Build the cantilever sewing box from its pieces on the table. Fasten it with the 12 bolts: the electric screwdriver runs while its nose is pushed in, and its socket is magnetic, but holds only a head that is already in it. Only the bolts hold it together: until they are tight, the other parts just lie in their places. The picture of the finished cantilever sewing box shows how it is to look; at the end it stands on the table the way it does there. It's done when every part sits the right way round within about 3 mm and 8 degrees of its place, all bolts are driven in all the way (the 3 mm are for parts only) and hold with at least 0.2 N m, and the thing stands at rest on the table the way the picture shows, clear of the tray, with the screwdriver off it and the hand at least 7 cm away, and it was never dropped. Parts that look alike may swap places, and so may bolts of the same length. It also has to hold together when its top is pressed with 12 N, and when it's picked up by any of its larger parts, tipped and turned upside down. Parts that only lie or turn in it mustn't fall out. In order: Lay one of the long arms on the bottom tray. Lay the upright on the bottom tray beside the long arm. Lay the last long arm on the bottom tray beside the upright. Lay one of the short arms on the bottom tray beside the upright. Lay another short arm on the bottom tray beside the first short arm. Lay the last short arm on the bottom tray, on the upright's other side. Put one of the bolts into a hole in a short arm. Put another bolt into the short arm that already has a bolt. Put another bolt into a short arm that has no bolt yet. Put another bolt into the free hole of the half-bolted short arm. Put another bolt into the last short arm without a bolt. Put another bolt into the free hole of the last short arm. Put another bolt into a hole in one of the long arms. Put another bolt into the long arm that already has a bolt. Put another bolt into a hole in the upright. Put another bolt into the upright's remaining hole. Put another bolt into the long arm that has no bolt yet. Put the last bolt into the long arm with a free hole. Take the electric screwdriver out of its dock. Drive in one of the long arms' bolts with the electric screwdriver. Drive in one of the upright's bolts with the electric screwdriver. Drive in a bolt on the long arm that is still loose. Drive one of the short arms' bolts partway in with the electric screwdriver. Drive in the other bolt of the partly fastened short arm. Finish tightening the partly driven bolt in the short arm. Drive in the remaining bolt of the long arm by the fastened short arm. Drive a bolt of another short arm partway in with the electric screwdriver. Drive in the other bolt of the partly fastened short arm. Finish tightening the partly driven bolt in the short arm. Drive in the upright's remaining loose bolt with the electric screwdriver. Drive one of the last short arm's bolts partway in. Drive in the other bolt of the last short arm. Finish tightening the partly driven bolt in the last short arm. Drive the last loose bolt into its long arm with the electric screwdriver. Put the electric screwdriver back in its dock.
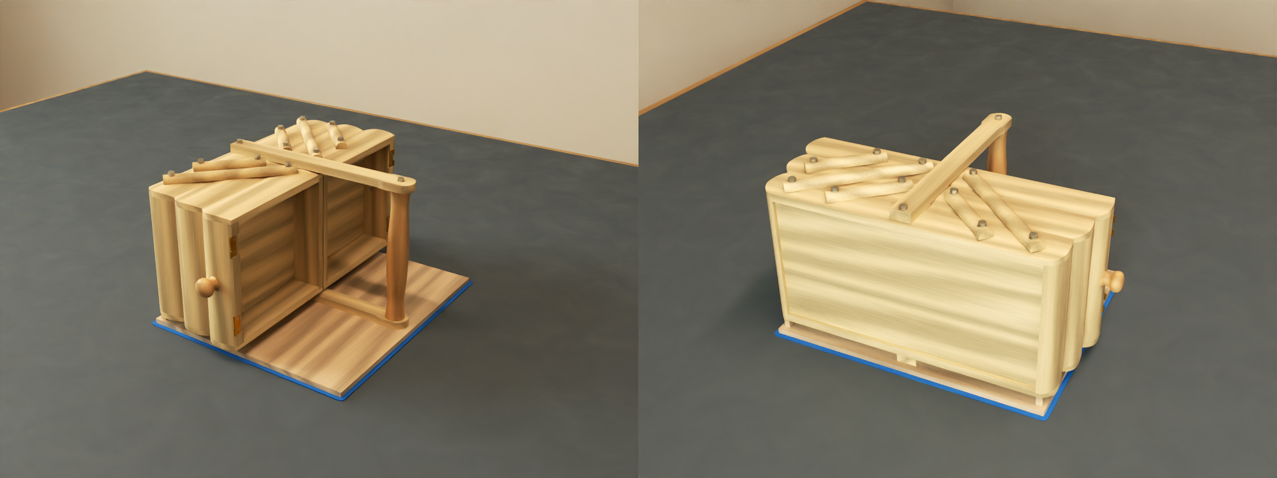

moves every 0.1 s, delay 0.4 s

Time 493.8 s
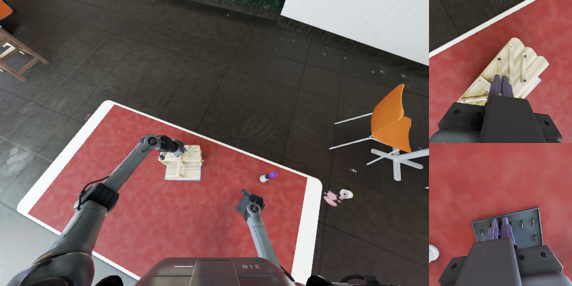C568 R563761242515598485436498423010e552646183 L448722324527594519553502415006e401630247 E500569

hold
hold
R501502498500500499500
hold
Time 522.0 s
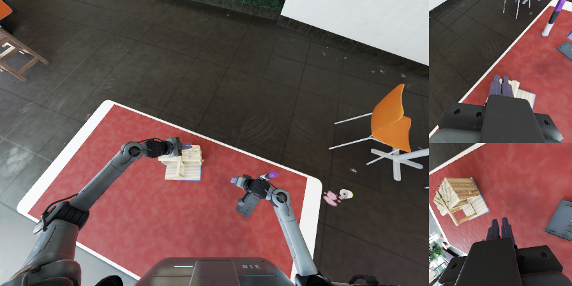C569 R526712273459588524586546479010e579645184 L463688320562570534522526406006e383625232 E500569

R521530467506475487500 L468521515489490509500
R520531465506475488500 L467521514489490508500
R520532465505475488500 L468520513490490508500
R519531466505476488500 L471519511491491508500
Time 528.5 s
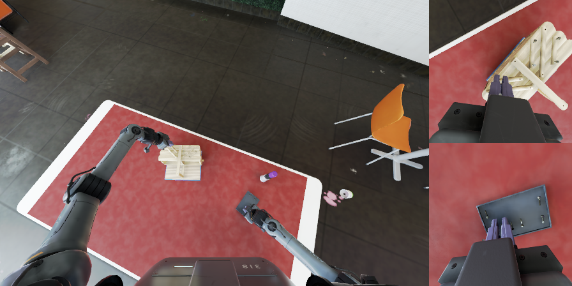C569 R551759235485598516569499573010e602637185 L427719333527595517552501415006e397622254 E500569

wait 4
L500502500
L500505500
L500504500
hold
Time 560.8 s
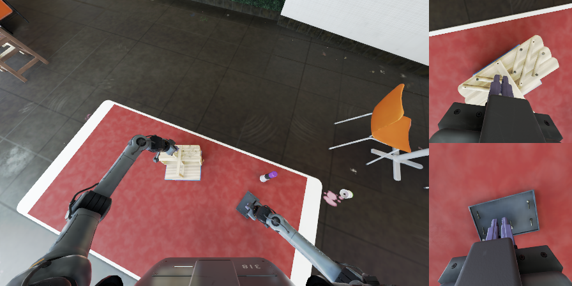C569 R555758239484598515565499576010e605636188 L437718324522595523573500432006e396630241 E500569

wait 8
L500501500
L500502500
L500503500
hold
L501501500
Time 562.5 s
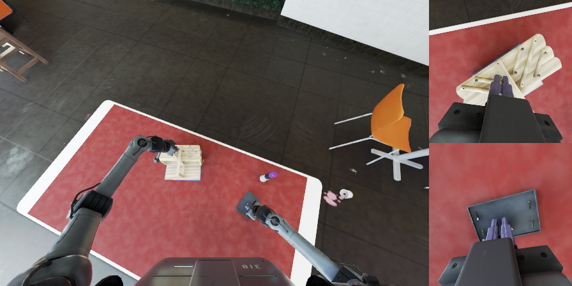C569 R555759239485598515565499576010e604637189 L437720324522595523573500432006e397631241 E500569

hold
hold
hold
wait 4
R500501500 L500502500
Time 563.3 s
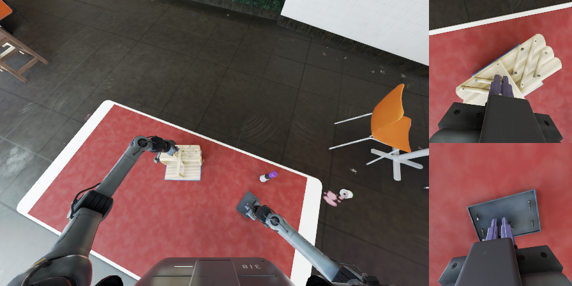C569 R555759239485598515565499576010e604637189 L437720324522595523573500432006e397631241 E500569

R500502500 L500503500
R500503500 L500504500
R500503500 L500504500
R500502500 L500503500
R500502500 L500503500
R500503500
hold
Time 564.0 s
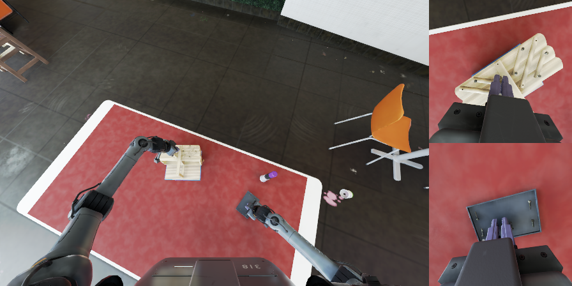C569 R555760239485598515565499576010e603637189 L437721324522595523573500432006e397631241 E500569

hold
R500502500 L500501500
hold
L500501499
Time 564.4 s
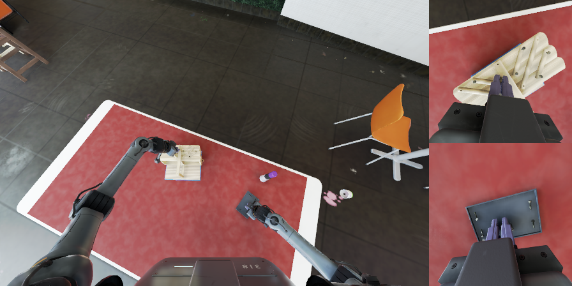C569 R555761239485598515565499576010e603638189 L437723324522595523573500432006e398631241 E500569

hold
L500502499
hold
hold
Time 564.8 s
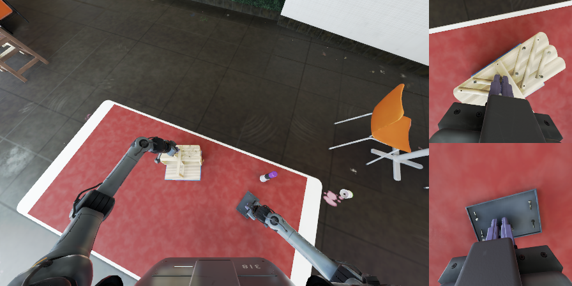C569 R555761239485598515565499576010e603638189 L437723324522595523573500432006e398631241 E500569

hold
hold
Re496501496 Le504504497
hold
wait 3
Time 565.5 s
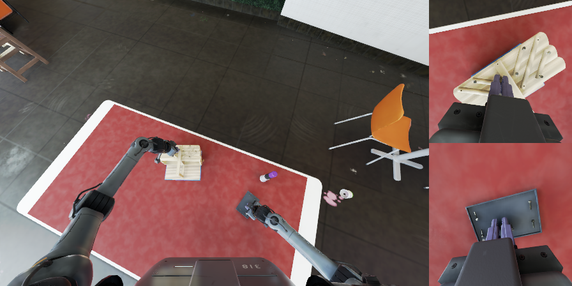C569 R555761239485598515565499576010e603638189 L437723324522595523573500432006e398631241 E500569

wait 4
R500502500501500500497 L500502499500500500514
L500502499500500500507
R500502500500500500497
hold
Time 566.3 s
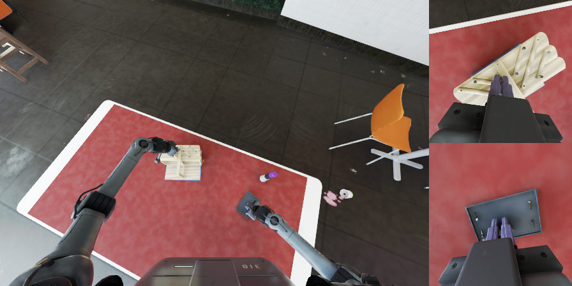C569 R555761239485598515565499576010e602638188 L437723324522595523573500432006e399632241 E500569

hold
hold
hold
hold
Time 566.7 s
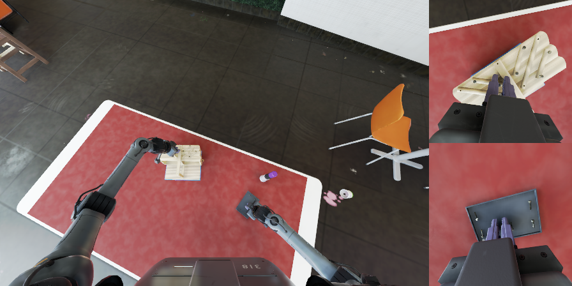C569 R555761239485598515565498576010e602638188 L437723324522595523573500432013e399632240 E500569

R500502500500500500497
hold
hold
hold
R500502500
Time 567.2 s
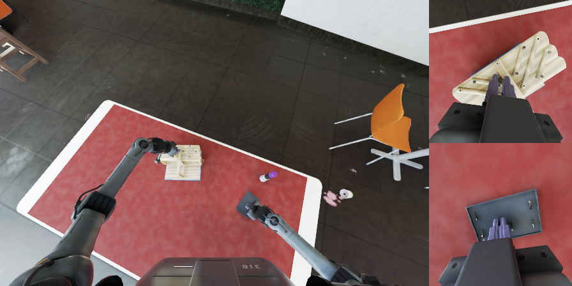C569 R555761239485598515565499576004e602638188 L437723324522595523573500432013e399632240 E500569

hold
hold
hold
hold
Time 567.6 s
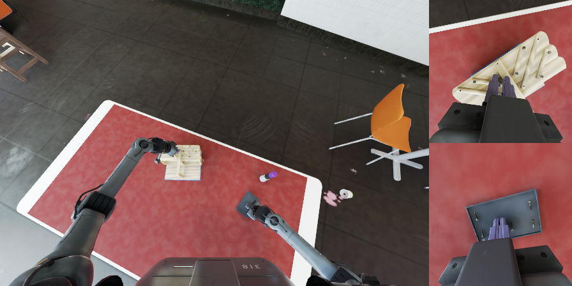C569 R555761239485598515565499576002e602638188 L437723324522595523573500432013e399632240 E500569

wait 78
R500499500500501501500 L500498501
R499492500500502501500 L501494501501501500500
R498482504499505502500 L504488500502502499500
R498472512498510505500 L509481497504505497500
R497467522497515507500 L515475496507508496500
R495467532495520510500 L521471494509511495500
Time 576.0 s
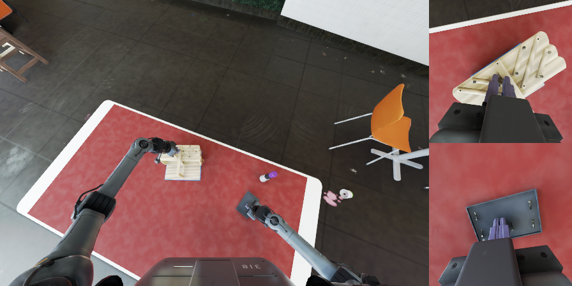C569 R555760239484598515566499575002e602638188 L437723324522595523573500432013e399632241 E500569

R493470539494523511500 L526470491511513493500
R491471541494524511500 L528471490513514492500
R489472541495524511500 L529472488513515492500
R487471540495524512500 L528472489513515492500
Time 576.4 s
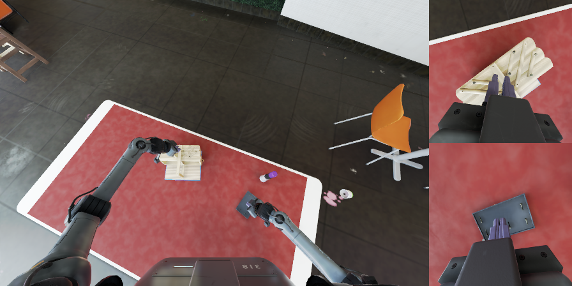C569 R554749244480597515576505565002e605635185 L441715324527592528568502427013e395632237 E500569

R484470541495525512500 L528472490514515492500
R480470539494524511500 L528472490514514492500
R478470537494524511500 L528472489513514492500
R478469536495524511500 L529471489513515492500
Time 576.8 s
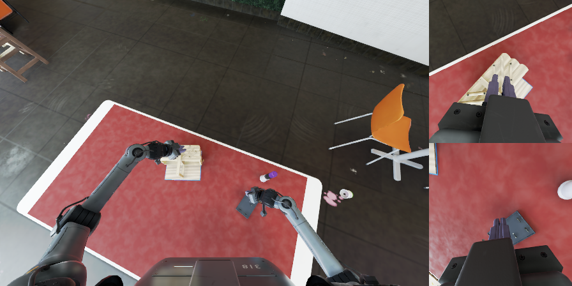C569 R549736261470594516591524533002e600639188 L453702319543583537552511415013e389631229 E500569

R476468535495524512500 L530471488513515492500
R475467532494524512500 L530472487513515492500
R474465531494525511500 L529473487513515492500
R472465530495525511500 L528474487513514492500
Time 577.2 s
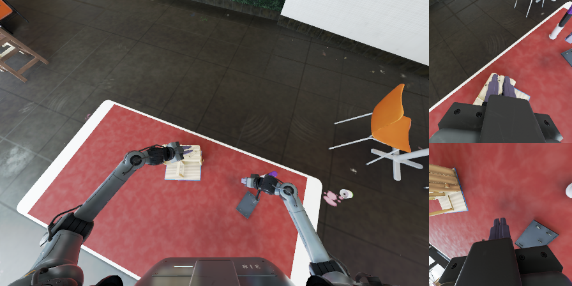C569 R540722279461590521591541496002e590644193 L466689315560569541534525409013e385630223 E500569

R470466528495524511500 L527474488512514493500
R471466526495524511500 L525477490511513494500
R471464525495524511500 L522481493510511494500
R470463521495524511500 L519489496507507495500
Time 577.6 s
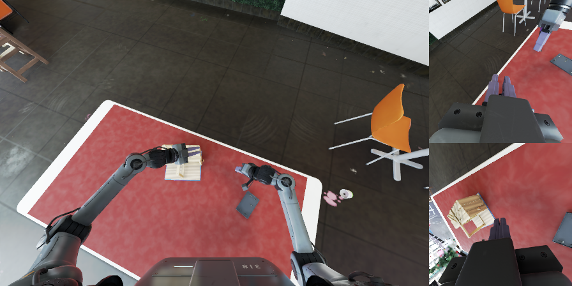C569 R529707293455584529574553460002e577649199 L479677310576553538517540410013e385629222 E500569

R470464517495524511500 L515496500504504497500
R473466513495522510500e477497495 L511502502
R477470509496518509500 L508504503500501500500
R484478505498513506500 L505504503
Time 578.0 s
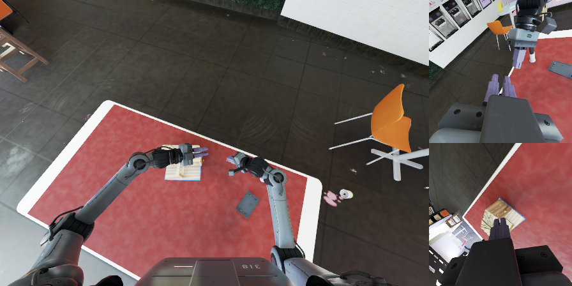C568 R516692305453579539545559433002e561650201 L490666306587539530505555416013e386630224 E500569

R490487502499508503500 L503503502
R496495500
hold
hold
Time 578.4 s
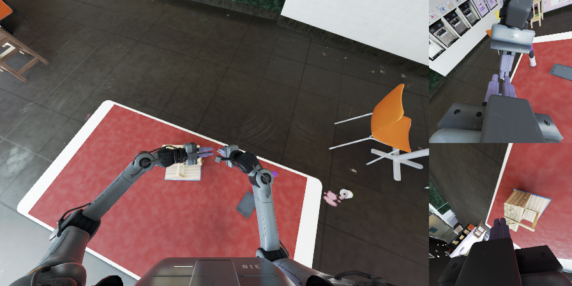C569 R504677311456576548511557419002e549649200 L496667306589536528503557418013e389632226 E500569

R500500500
hold
hold
hold
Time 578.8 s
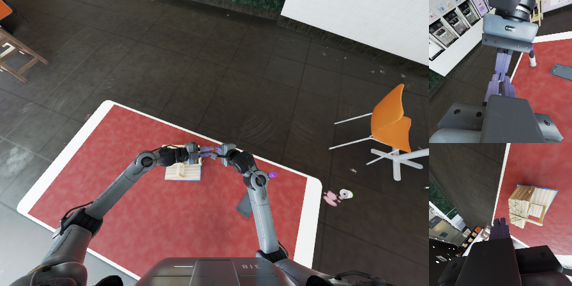C569 R501673312457575550504557418002e550649200 L496667307589536528502557418013e390633227 E500569

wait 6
L502501501
L504502502
L507503502
L508505503
L508505504
L505504503
L502502502
